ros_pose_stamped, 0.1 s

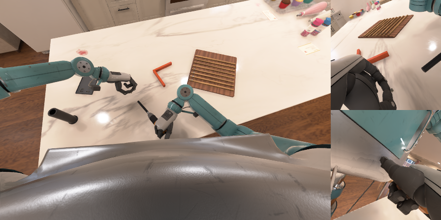R 203 16 53, -54 29 -79, -46 68 56, 0, tips 67 94 79, 22 38 63, 5 34 56. L 448 153 53, -27 -19 -94, -56 83 -1, 0, tips 18 -39 106, 20 -51 108, 6 -44 67. Base. Head -4 68. Camera 135 -4 550, 37 -3 -93, -7 -100 0
right_pose: {position: {x: 0.2028, y: 0.0163, z: 0.0531}, orientation: {x: 0.318, y: -0.892, z: -0.238, w: 0.217}}
right_gripper: {position: 0.0000}
right_thumb: {thumb_x: 0.0670, thumb_y: 0.0940, thumb_z: 0.0791}
right_index: {index_x: 0.0220, index_y: 0.0376, index_z: 0.0630}
right_middle: {middle_x: 0.0050, middle_y: 0.0343, middle_z: 0.0562}
left_pose: {position: {x: 0.4478, y: 0.1527, z: 0.0532}, orientation: {x: 0.287, y: -0.943, z: 0.052, w: 0.162}}
left_gripper: {position: 0.0000}
left_thumb: {thumb_x: 0.0183, thumb_y: -0.0389, thumb_z: 0.1059}
left_index: {index_x: 0.0199, index_y: -0.0511, index_z: 0.1079}
left_middle: {middle_x: 0.0064, middle_y: -0.0440, middle_z: 0.0669}
base: {forward: 0.0000, left: 0.0000, turn_left: 0.000}
head: {pan: -0.068, tilt: 1.186}

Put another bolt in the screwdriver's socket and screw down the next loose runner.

right_pose: {position: {x: 0.2191, y: 0.0308, z: 0.0442}, orientation: {x: 0.310, y: -0.911, z: -0.201, w: 0.185}}
right_thumb: {thumb_x: 0.0635, thumb_y: 0.0959, thumb_z: 0.0790}
right_index: {index_x: 0.0227, index_y: 0.0399, index_z: 0.0587}
right_middle: {middle_x: 0.0050, middle_y: 0.0390, middle_z: 0.0550}
left_thumb: {thumb_x: 0.0190, thumb_y: -0.0412, thumb_z: 0.1051}
left_index: {index_x: 0.0204, index_y: -0.0472, index_z: 0.1051}
left_middle: {middle_x: 0.0065, middle_y: -0.0440, middle_z: 0.0662}
base: {forward: -0.0001, left: 0.0002, turn_left: 0.000}
